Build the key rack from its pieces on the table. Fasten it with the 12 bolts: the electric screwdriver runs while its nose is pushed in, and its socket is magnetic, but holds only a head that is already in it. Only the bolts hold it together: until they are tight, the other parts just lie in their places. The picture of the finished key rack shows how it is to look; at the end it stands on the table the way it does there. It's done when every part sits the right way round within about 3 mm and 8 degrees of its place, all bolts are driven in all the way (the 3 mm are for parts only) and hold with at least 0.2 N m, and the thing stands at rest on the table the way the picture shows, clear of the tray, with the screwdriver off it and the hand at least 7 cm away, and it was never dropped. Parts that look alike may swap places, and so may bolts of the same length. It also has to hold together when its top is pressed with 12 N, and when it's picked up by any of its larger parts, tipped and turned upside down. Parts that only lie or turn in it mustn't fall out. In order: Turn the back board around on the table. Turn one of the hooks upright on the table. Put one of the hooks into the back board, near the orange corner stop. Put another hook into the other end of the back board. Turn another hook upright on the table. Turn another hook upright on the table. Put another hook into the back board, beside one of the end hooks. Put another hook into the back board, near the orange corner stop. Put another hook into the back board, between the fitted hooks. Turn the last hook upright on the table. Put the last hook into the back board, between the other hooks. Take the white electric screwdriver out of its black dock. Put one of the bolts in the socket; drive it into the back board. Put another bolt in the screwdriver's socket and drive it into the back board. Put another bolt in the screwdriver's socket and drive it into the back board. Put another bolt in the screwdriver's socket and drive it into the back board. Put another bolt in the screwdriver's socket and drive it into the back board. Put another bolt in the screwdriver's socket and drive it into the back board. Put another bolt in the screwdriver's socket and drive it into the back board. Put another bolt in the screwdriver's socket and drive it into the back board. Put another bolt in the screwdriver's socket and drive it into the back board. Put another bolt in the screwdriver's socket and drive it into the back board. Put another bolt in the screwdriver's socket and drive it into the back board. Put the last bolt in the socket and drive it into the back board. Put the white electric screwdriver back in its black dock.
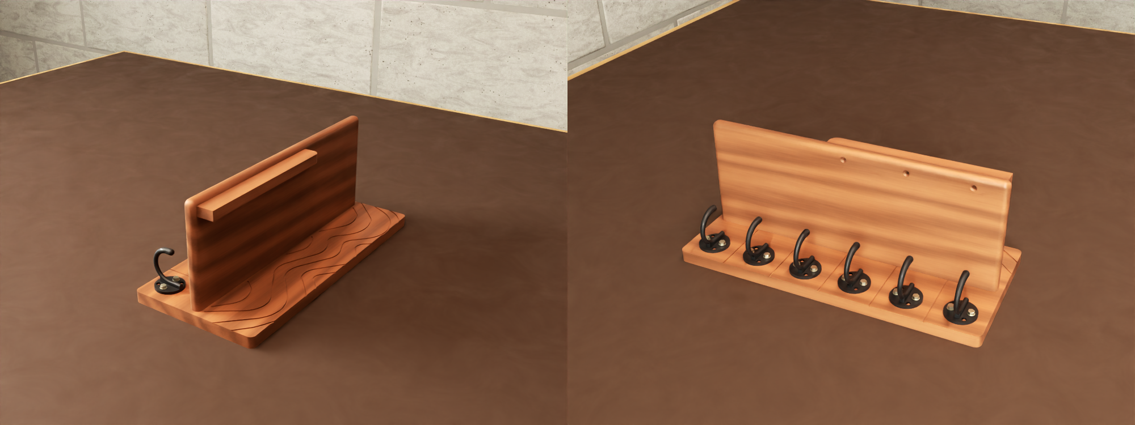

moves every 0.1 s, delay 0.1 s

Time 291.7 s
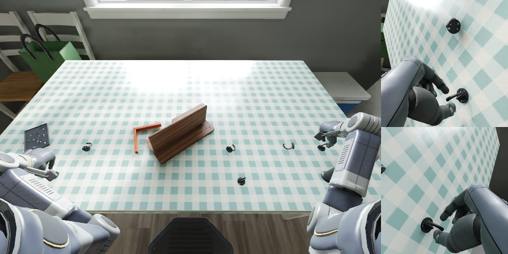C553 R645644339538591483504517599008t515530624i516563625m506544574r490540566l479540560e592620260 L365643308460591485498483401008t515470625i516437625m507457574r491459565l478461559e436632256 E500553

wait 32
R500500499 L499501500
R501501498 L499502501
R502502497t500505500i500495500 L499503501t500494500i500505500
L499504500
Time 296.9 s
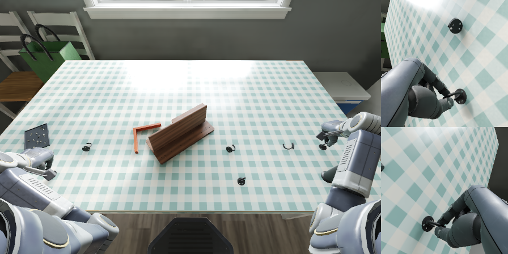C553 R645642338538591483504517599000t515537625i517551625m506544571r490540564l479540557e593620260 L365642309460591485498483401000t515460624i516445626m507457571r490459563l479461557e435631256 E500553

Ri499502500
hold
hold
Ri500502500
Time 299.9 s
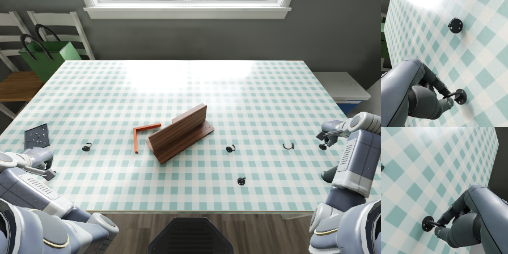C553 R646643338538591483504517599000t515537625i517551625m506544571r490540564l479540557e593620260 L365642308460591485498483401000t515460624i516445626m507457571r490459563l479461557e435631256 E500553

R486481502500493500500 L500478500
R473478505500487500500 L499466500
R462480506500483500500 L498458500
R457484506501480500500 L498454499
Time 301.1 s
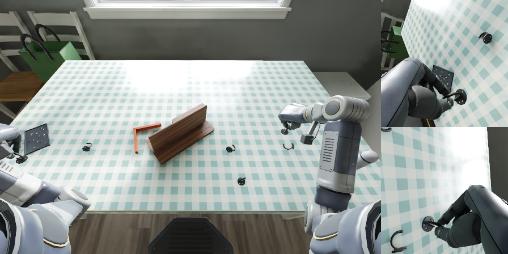C553 R596626348540590517432516571000t515537625i517551625m506544571r490540564l479540557e590621262 L365608308460591485498483401000t515460624i516445626m507457571r490459563l479461557e415620272 E500553

R455496509500478501500
R455496509500478501500
R455497508501478501500
R455498507501478501500
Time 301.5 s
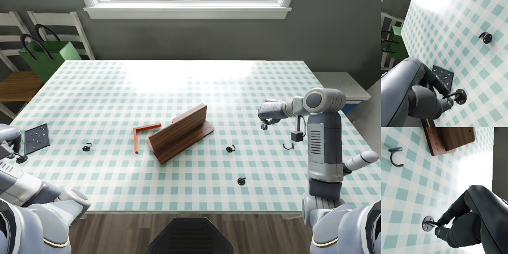C553 R576625352531591529412516544000t515537625i517551625m506544571r490540564l479540557e590619268 L365608308460591485498483401000t515460624i516445626m507457571r490459563l479461557e415620272 E500553

R455499507500478500500e501492518
R454501508500477500500
R454503509500477501500
R454505509501478501500
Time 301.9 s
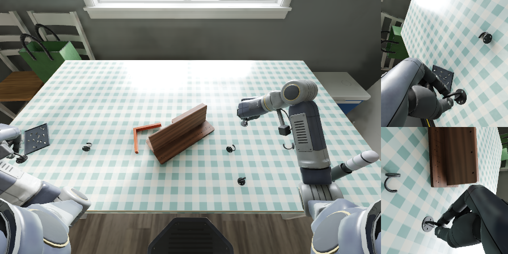C553 R558625356521590537403516516000t515537625i517551625m506544571r490540564l479540557e589616276 L365608308460591485498483401000t515460624i516445626m507457571r490459563l479461557e415620272 E500553

R455506508501478501500
R456507506500478501500
R457509506500478501500
R459512507501479501500
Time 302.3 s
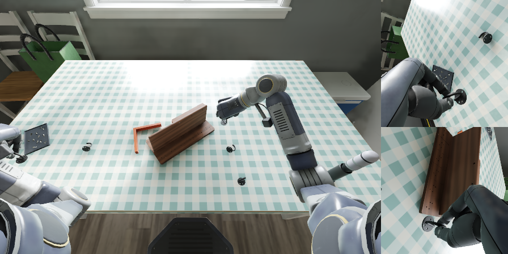C553 R535628360505591542403515479000t515537625i517551625m506544571r490540564l479540557e585612285 L365608308460591485498483401000t515460624i516445626m507457571r490459563l479461557e415620272 E500553

R467517505501484501500
R478522502500489500500 L501499499
R489521500500494500500
R497516500
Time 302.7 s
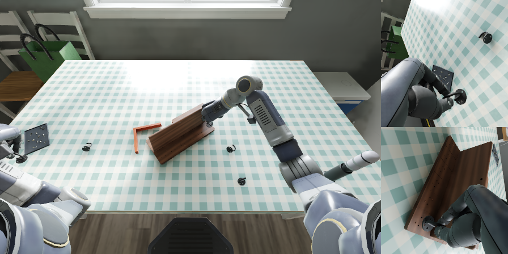C553 R522637362495591542410515458000t515537625i517551625m506544571r490540564l479540557e579610292 L365608308460591485498483401000t515460624i516445626m507457571r490459563l479461557e415620271 E500553

R501509500
hold
R501500499
hold
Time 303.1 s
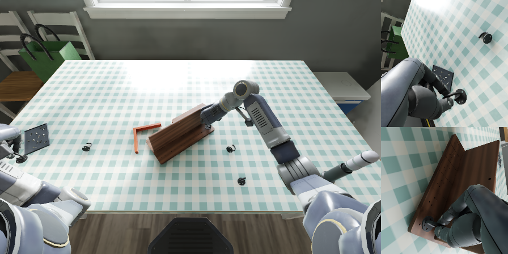C553 R521640363495590542411515458000t515537625i517551625m506544571r490540564l479540557e578611291 L365608308460591485498483401000t515460624i516445626m507457571r490459563l479461557e415620272 E500553

hold
hold
hold
hold
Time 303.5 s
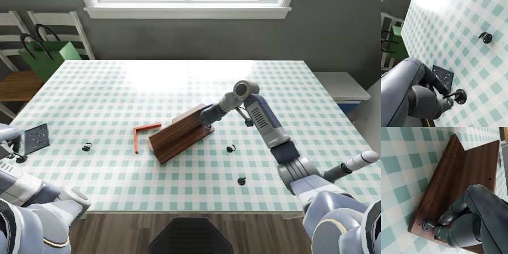C553 R521640363495590542411515458000t515537625i517551625m506544571r490540564l479540557e578611291 L365608308460591485498483401000t515460624i516445626m507457571r490459563l479461557e415620272 E500553

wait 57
R501500499
R501502499
R501503500
R501503500
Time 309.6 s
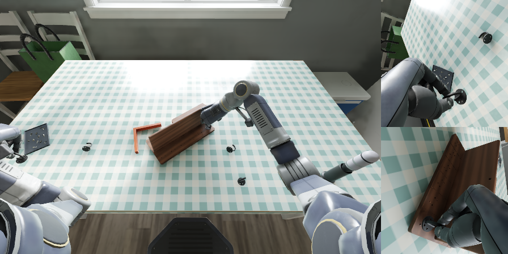C553 R521641363495590542411514458000t515537625i517551625m506544571r490540564l479540557e578612291 L365608308460591485498483401000t515460624i516445626m507457571r490459563l479461557e415620272 E500553

R501502499e503498500
hold
R501500499
R501501499
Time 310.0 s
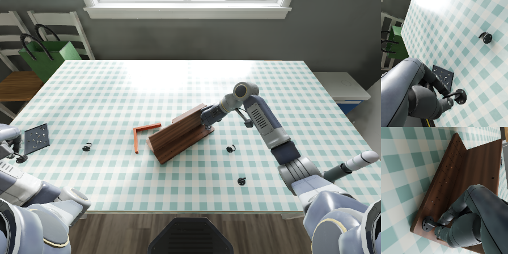C553 R522642363495590542410514458000t515537625i517551625m506544571r490540564l479540557e579611291 L365608308460591485498483401000t515460624i516445626m507457571r490459563l479461557e415620271 E500553

hold
R500500499
R500500499
hold
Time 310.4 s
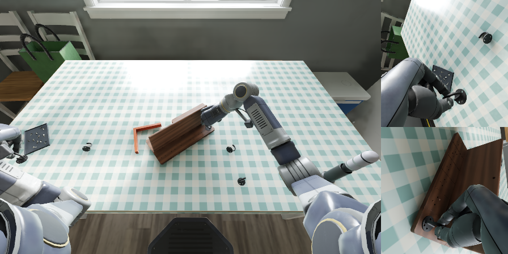C553 R522642363495590542411514458000t515537625i517551625m506544571r490540564l479540557e579611290 L365608308460591485498483401000t515460624i516445626m507457571r490459563l479461557e415620271 E500553

hold
hold
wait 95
E502500
E519500
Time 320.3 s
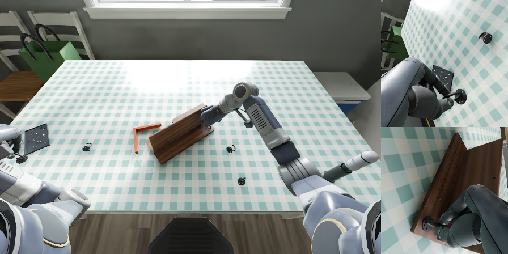C553 R522643363495590542411514458000t515537625i517551625m506544571r490540564l479540557e579611290 L365608308460591485498483401000t515460624i516445626m507457571r490459563l479461557e415620272 E500553

E543500
E559500
E555500
hold
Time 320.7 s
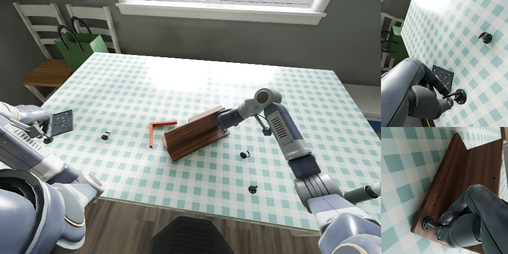C553 R544643357502590543405514474000t515537625i517551625m506544571r490540564l479540557e588611276 L380608331459591492481483403000t515460624i516445626m507457571r490459563l479461557e423620286 E510553

hold
hold
hold
hold
hold
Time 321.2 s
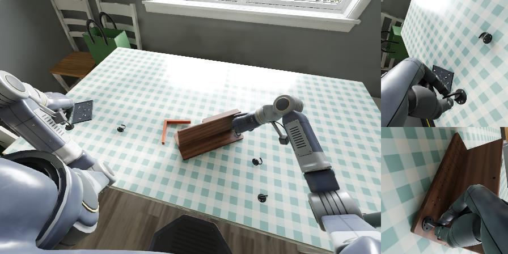C553 R554643353506590542403514482000t515537625i517551625m506544571r490540564l479540557e591611268 L389608341458591496473483405000t515460624i516445626m507457571r490459563l479461557e428620292 E515553

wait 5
R501500499i499504501
Rt501502499i500501500
Rt500499500
Rt500497500i500501500
Rt500497500i500504501
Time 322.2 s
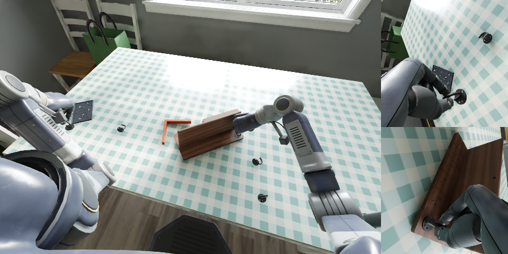C553 R554643353506590542403514482000t515536625i517550625m506544571r490540564l479540557e591611268 L389608341458591496473483405000t515460624i516445626m507457571r490459563l479461557e428620292 E515553

Rt500497500i499506502
Rt500494500i498515501m500500501r500500501l500500501
Rt500497500i498513501m500500502
Rt500501499i499505499m500500502r500500502l500500502
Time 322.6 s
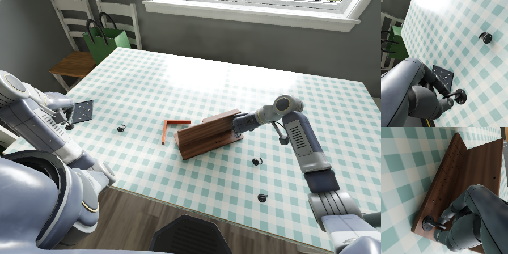C553 R554643353506590542403514482006t515530625i516559626m506544572r490540564l479540558e591611268 L389608341458591496473483405000t515460624i516445626m507457571r490459563l479461557e428620292 E515553

hold
Rt500503500m500500501
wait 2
R500495499
R500487499
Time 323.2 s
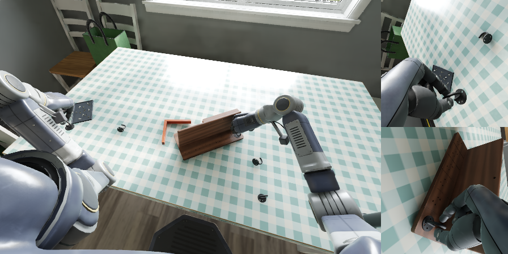C553 R554643353506590542403514482004t515533625i515561626m506544574r490540566l479540559e591611268 L389608341458591496473483405000t515460624i516445626m507457571r490459563l479461557e428620292 E515553

R503482497500505500500
R508480494499512501500
R515482491498520502500
R520486488497528502500
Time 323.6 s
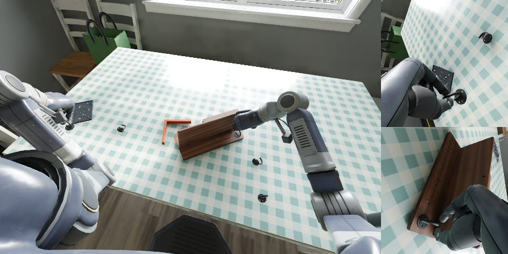C553 R555637352508591542402514488004t515533625i515561626m506544574r490540566l479540559e592611268 L389608341458591496473483405000t515460624i516445626m507457571r490459563l479461557e428620292 E515553

R522491487497532503500
R523494487497533503500t500499500
R523496487498533503500t500497500i500503500
R523497488498532504500
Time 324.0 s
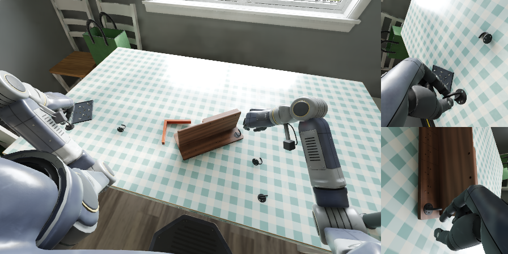C553 R565632347521593530407510534004t515533625i515561626m506544574r490540566l479540559e592616260 L389608341458591496473483405000t515460624i516445626m507457571r490459563l479461557e427620292 E515553

R523497488498532504500
R523496488499533504500
R523496487500533504500
R523496486500533504500
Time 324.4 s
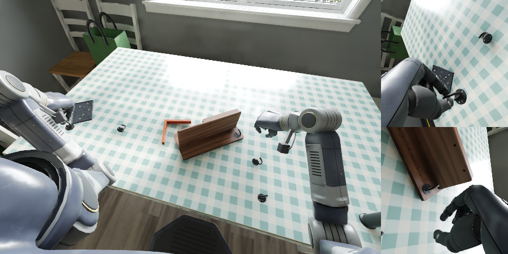C553 R576631341527595515434507575008t515531625i516563625m506544574r490540566l479540559e588621253 L389608341458591496473483405000t515460624i516445626m507457571r490459563l479461557e428620292 E515553

R524497486500533504500e494506490
R524498486501532504500
R525500486501532503500
R525500485502533503500
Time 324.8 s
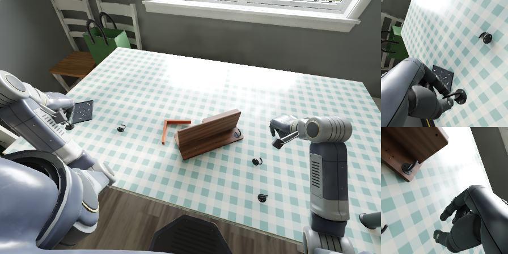C553 R586629335525597503477503597008t515530625i516563625m506544574r490540566l479540559e584625248 L389608341458591496473483405000t515460624i516445626m507457571r490459563l479461557e428620292 E515553

R524500485503533503500
R524500485503532503500
R524501485503532503500
R524501486503533502500
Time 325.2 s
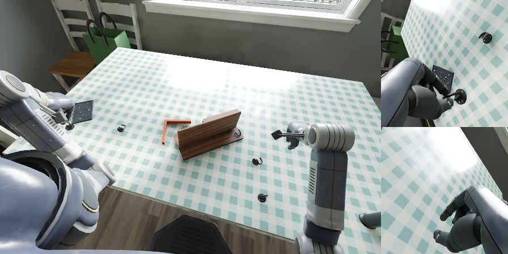C553 R597630329519598496527499596008t515530625i516563625m506544574r490540566l479540559e579627245 L389608341458591496473483405000t515460624i516445626m507457571r490459563l479461557e428620292 E515553

R524501485503533501500
R525501485504532501500
R525502486504532501500e502499503
R524503486504533500500
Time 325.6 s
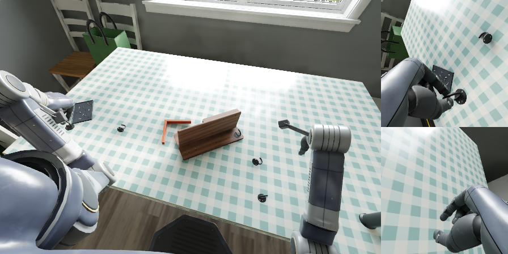C553 R607630323513599493569496572008t515530625i516563625m506544574r490540566l479540559e577628245 L389608341458591496473483405000t515460624i516445626m507457571r490459563l479461557e428620292 E515553

R524504486504533499500
R524505486504532499500
R525505486504532498500
R526505487503533498500
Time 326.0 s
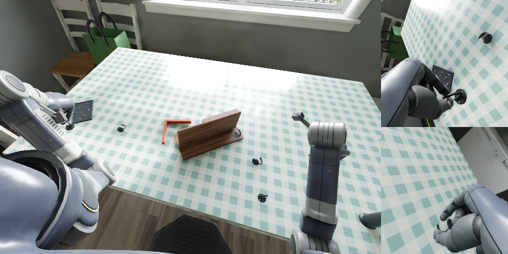C553 R618632317510599494595493530008t515530625i516563625m506544574r490540566l479540559e578627247 L389608341458591496473483405000t515460624i516445626m507457571r490459563l479461557e428620292 E515553

R525506486503533498500
R523508484503532497500e508494510
R521512484503531497500
R521515486503530497500
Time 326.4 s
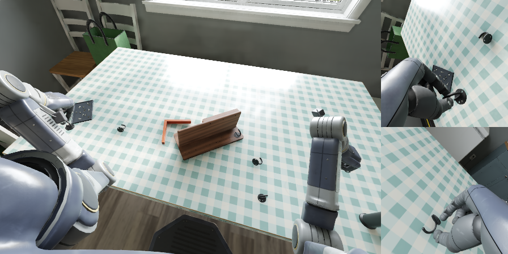C553 R628635311510599494597489480008t515530625i516563625m506544574r490540566l479540559e580625252 L389608341458591496473483405000t515460624i516445626m507457571r490459563l479461557e427620292 E515553

R517518490502523497500
R510520495500512498500
R504519498500504499500
R501515498
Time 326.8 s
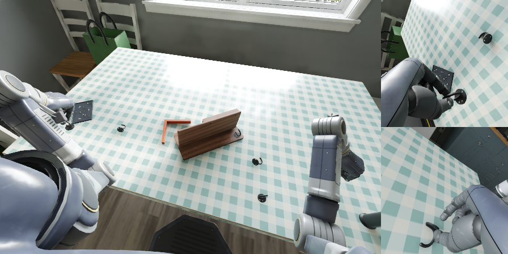C553 R636643307511599493585486449008t515530625i516563625m506544574r490540566l479540559e581624255 L389608341458591496473483405000t515460624i516445626m507457571r490459563l479461557e427620292 E515553

R500510499
R500504499
hold
hold
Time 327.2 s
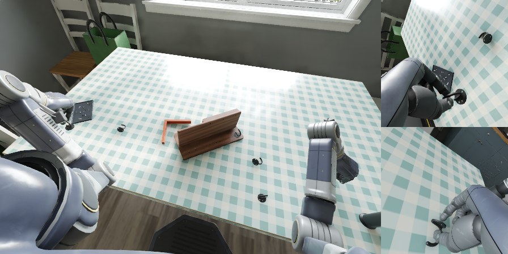C553 R636648306512599493584486448008t515530625i516563625m506544574r490540566l479540559e580625254 L389608341458591496473483405000t515460624i516445626m507457571r490459563l479461557e427620292 E515553

hold
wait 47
L502497501e497499498
L505495504501501500500
L508493507e494497501
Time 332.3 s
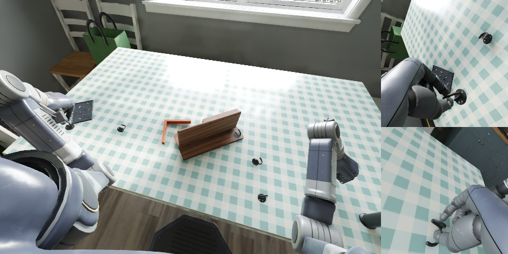C553 R636648306512599493585486448008t515530625i516563625m506544574r490540566l479540559e580625254 L389608341458591496473483405000t515460624i516445626m507457571r490459563l479461557e427620292 E515553

L509491508501502500500e490496501
L509491508e487495499
L510492508500502500500e486494497
L512491509500503500500e483493497
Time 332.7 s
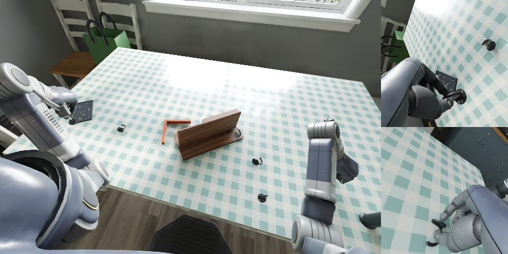C553 R636648306512599493585486448008t515530625i516563625m506544574r490540566l479540559e580625254 L393605345458591498471484406000t515460624i516445626m507457571r490459563l479461557e423618292 E515553

L515489510501503499500e480490497
L519487512501503499500e478487498
L526483516501505499500e475481502
L536480519501507499500e473475507
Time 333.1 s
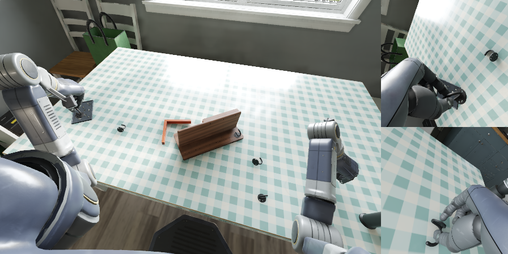C553 R636648306512599493585486448008t515530625i516563625m506544574r490540566l479540559e580625254 L400600350458591500466484407000t515460624i516446626m507457571r490459563l479461557e415614291 E515553

L551476522501509499500e475467515
L571472523502513499500e483461527
L592473518502517498500e499461539
L600480506502519498500e517472543
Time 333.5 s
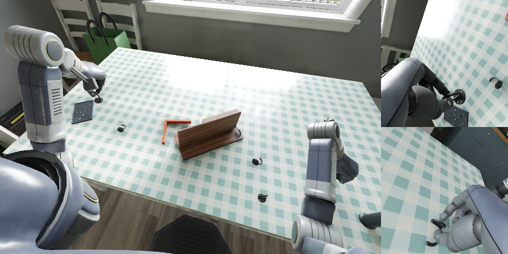C553 R636648306512599493585486448008t515530625i516563625m506544574r490540566l479540559e580625254 L417592358459591505456485411000t515460624i516446626m507457571r490459563l479461557e405600298 E515553

L595489493502519498500
L586498482502518497500e540501530
L579507472501517497500
L571515464501516498500e529507512
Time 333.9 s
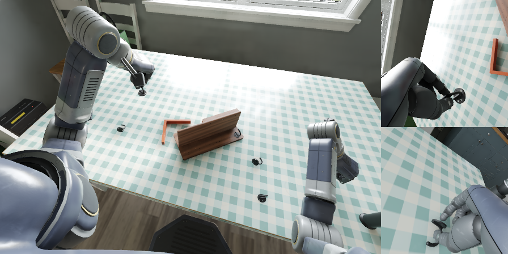C553 R636648306512599493585486448008t515530625i516563625m506544574r490540566l479540559e580625253 L462585359465592519431489428000t515460624i516446626m507457571r490459563l479461557e415593314 E515553

L558519461501515498500e512500506
L543520461501512498500e501497503
L531520463500509498500e497496501
L523519467500508498500e496497500
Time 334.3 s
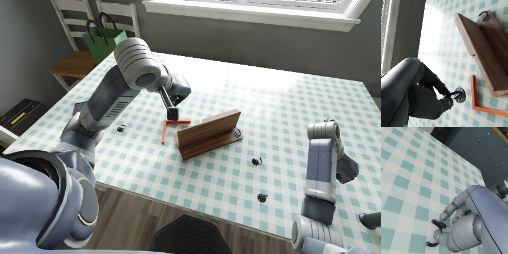C553 R636648306512599493585486448008t515530625i516563625m506544574r490540566l479540559e580625253 L488593343472592527417491445000t515460624i516446626m507457571r490459563l479461557e423593318 E515553

L516517472500506498500e495498499
L511514477500504498500e495498499
L507511481500503499500e496498499
L504508486500502499500e497499499
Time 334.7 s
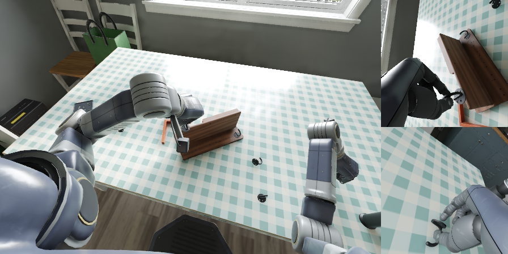C553 R636648306512599493585486448008t515530625i516563625m506544574r490540566l479540559e580625254 L496601331476592530412493452000t515460624i516446626m507457571r490459563l479461557e421592318 E515553

L502505491500502499500
L501502495
L500500498499500500500
hold
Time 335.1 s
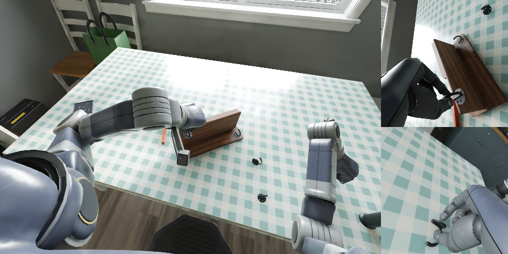C553 R636648306512599493585486448008t515530625i516563625m506544574r490540566l479540559e580625254 L498604327478593531411494455000t515460624i516446626m507457571r490459563l479461557e421592318 E515553

hold
hold
hold
hold
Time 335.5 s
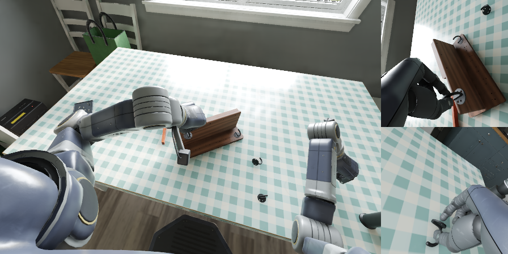C553 R636648306512599493585486448008t515530625i516563625m506544574r490540566l479540559e580625254 L498604327477593530411493455000t515460624i516446626m507457571r490459563l479461557e421592318 E515553

hold
hold
hold
hold
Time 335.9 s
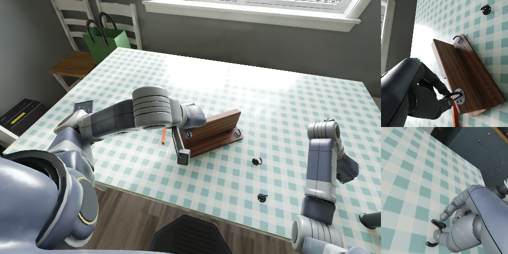C553 R636648306512599493585486448008t515530625i516563625m506544574r490540566l479540559e580625254 L498604327477593530411493455000t515460624i516446626m507457571r490459563l479461557e421592318 E515553

hold
hold
hold
hold
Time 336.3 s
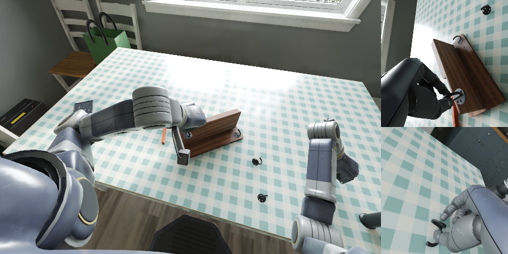C553 R636648306512599493585486448008t515530625i516563625m506544574r490540566l479540559e580625254 L498604327477593530411493455000t515460624i516446626m507457571r490459563l479461557e421592318 E515553

hold
hold
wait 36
L499504499
L499512501
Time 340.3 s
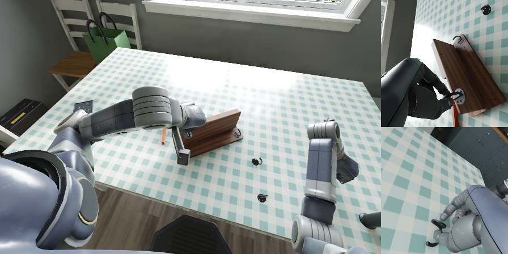C553 R636648306512599493585486448008t515530625i516563625m506544574r490540566l479540559e580625254 L498604327477593530411493455000t515460624i516446626m507457571r490459563l479461557e421592318 E515553

L498524503e488512485
L496535503500499500500
L496543504
L497547505500498500500e484521470
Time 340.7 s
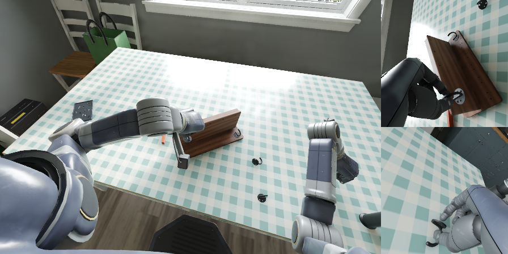C553 R636648306512599493585486448008t515530625i516563625m506544574r490540566l479540559e580625254 L497614328477593529412493454000t515460624i516446626m507457571r490459563l479461557e416597312 E515553

L498546504
L499541501
L500532499
L500523499
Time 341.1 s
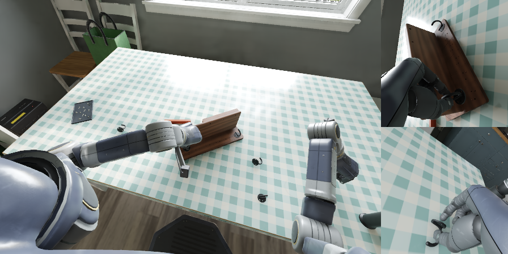C553 R636648306512599493585486448008t515530625i516563625m506544574r490540566l479540559e580625254 L496634330476593529412492452000t515460624i516446626m507457571r490459563l479461557e411605300 E515553

L500513499500499500500
L500505499
hold
hold
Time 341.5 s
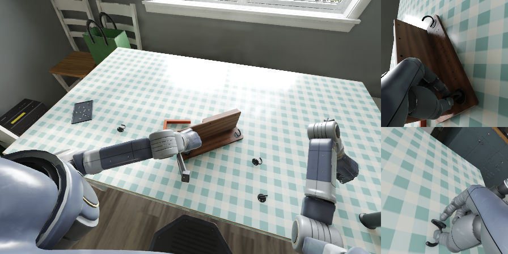C553 R636648306512599493585486448008t515530625i516563625m506544574r490540566l479540559e580625254 L497641330476593528413492452000t515460624i516446626m507457571r490459563l479461557e410607296 E515553

hold
hold
hold
hold
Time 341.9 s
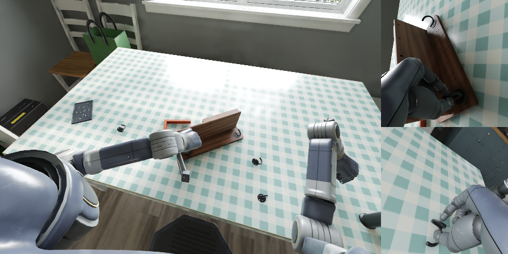C553 R636648306512599493585486448008t515530625i516563625m506544574r490540566l479540559e580625254 L496641330476593528413492452000t515460624i516446626m507457571r490459563l479461557e410607296 E515553

hold
hold
hold
hold
